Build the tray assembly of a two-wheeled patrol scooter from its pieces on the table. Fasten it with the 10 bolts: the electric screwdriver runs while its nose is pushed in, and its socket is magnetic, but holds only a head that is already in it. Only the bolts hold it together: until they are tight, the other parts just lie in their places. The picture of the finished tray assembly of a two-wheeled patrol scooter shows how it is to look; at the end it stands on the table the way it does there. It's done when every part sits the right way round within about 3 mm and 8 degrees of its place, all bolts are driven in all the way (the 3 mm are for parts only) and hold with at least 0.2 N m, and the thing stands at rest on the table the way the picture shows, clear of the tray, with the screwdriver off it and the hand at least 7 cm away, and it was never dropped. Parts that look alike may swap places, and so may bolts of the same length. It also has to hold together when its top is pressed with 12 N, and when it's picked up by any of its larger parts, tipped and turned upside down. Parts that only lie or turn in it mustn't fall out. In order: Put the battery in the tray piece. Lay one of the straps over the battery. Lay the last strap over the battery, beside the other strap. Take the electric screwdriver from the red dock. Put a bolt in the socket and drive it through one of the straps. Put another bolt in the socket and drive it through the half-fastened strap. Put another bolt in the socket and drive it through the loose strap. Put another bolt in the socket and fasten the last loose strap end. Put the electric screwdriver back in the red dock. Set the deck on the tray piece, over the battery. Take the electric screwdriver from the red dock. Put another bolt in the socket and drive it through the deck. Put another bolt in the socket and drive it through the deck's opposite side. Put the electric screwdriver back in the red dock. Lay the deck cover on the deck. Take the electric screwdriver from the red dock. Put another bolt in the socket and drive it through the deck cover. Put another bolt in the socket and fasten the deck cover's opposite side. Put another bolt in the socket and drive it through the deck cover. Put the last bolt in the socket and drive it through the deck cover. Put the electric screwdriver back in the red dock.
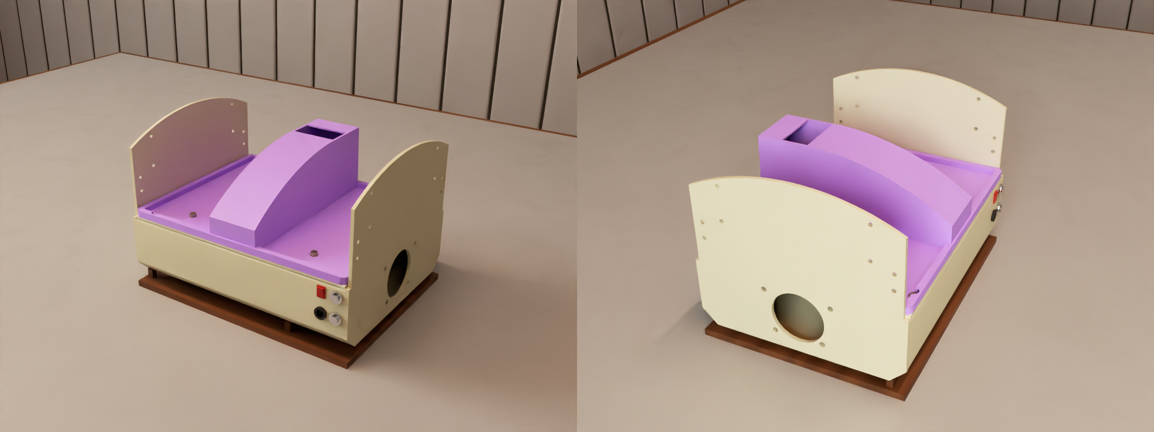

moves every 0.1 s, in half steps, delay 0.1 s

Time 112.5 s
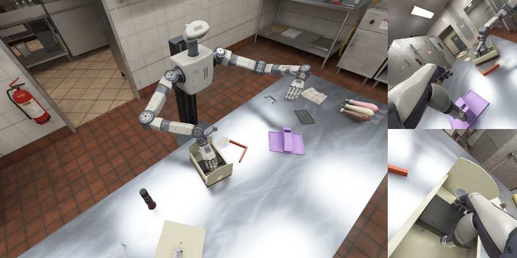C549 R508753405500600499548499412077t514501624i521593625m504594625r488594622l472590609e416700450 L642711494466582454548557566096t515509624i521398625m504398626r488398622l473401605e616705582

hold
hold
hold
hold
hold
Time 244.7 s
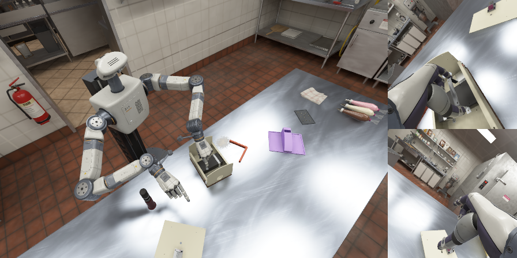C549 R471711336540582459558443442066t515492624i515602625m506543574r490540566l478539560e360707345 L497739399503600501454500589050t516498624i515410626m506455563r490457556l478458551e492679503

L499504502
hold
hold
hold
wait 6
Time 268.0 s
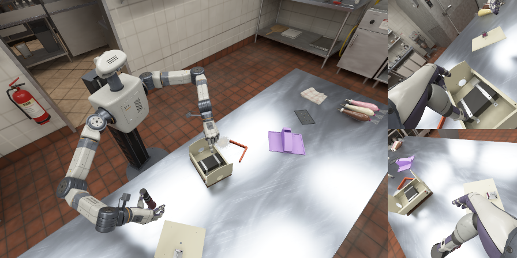C549 R435715331512559580586535462096t515488623i521603625m504606625r487607622l472604602e341702344 L508717412502597478479522595066t516508624i515398625m506456574r490460566l479461559e494679528

R447512491542502458500 L551492561478526499500
R452512493537504455500 L550494559478524499500
R455514497532508455500e459554527 L549494561478526499500
R462518502529508458500e470574537 L548494562480526500500e490540526
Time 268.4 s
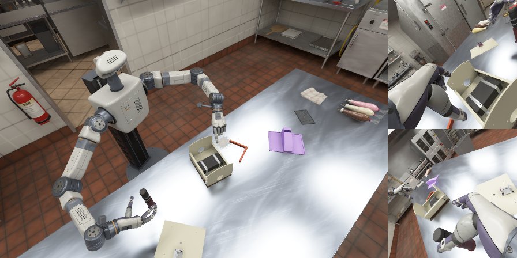C549 R424716330525526593594517470096t515488623i521603625m504606625r487607622l472604602e331708349 L518714425498593463497537593066t516508624i515398625m506456574r490460566l479461559e492688541

R471522511522508466500e482580542 L549494561480524500500
R481524517516506475500e493572543 L547492555480524500500
R492524523510504483500e500562538 L539498549482522500500
R499522522504502491500e505550531 L532498539487516500500
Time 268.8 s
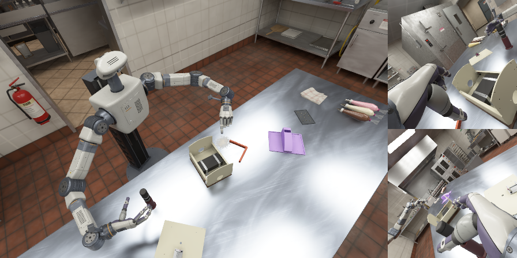C549 R418720331535502594594498465096t515488623i521603625m504606625r487607622l472604602e326724357 L528712437490586450513551585066t516508624i515398625m506456574r490460566l479461559e491696545

R503516517 L521498525491510500500
R505510513e507522514 L512496517496508500500
R503506508 L505498509498504499500
hold
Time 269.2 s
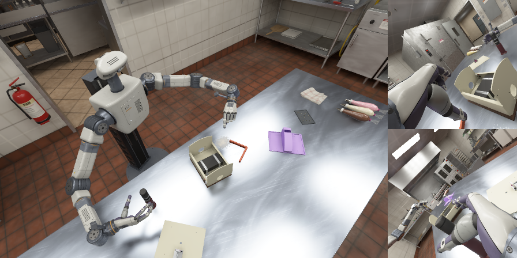C549 R418723336536499593593495464096t515488623i521603625m504606625r487607622l472604602e327732363 L534711444485582444521558579066t516508624i515398625m506456574r490460566l479461559e491699543

hold
L500500500
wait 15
R502500505
R505500513501500498500
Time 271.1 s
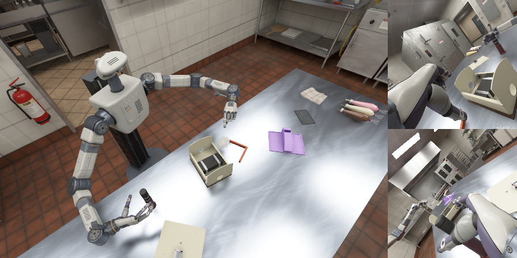C549 R419723336536499593593495464096t515488623i521603625m504606625r487607622l472604602e327732363 L534711444485582444521558579066t516508624i515398625m506456574r490460566l479461559e490699543

R511500527
R515500543
R518500555
R520500560
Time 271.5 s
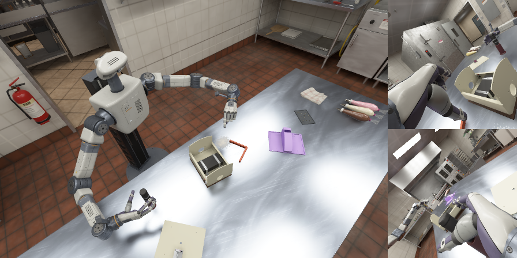C549 R421723343536499593593494464096t515488623i521603625m504606625r487607622l472604602e325735365 L534711444485582444521558579066t516508624i515398625m506456574r490460566l479461559e490699543

R522500561
R524500558e487510518
R522500548
R515502534
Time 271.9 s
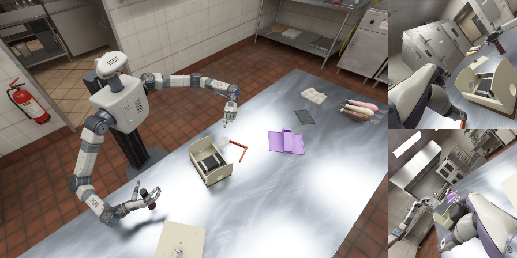C549 R426723356536499593593494464096t515488623i521603625m504606625r487607622l472604602e322738369 L534711444485582444522558579066t516508624i515398625m506456574r490460566l479461559e490698543

R509502522
R505500513
hold
hold
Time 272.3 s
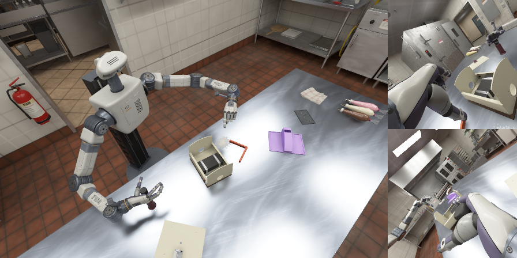C549 R428723360536499593593494464096t515488623i521603625m504606625r487607622l472604602e322739371 L534711444485582444522558579066t516508624i515398625m506456574r490460566l479461559e490698543

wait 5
Ri501503499r500492501l500498501
Ri502503499m501500500r501462496l502480507
Rm502500500r502437471l505448498
Ri502502499r502446450l507438471
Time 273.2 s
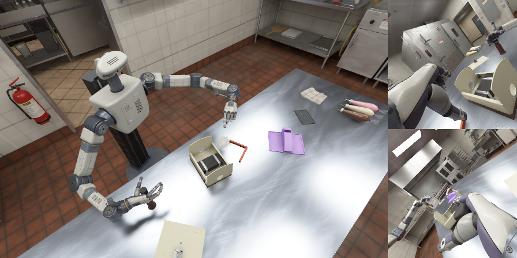C549 R428723360536499593593494464096t515488623i522604625m504606625r487594623l472599605e322739371 L534711444485582444522558579066t516508624i515398625m506456574r490460566l479461559e490698543

Rr502472454l505458452
Rr501495473l502486463
Rr501500488l500500482
Rr500501489l500501484
